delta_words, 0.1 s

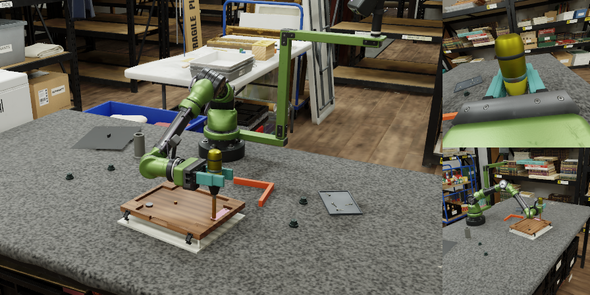R 11 563 1227, 91 -3 -42, -42 -5 -91, 42. Camera 731, 0 36 93, 100 -1 0

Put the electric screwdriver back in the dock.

R up 2 away 1 ccw 1 close 10
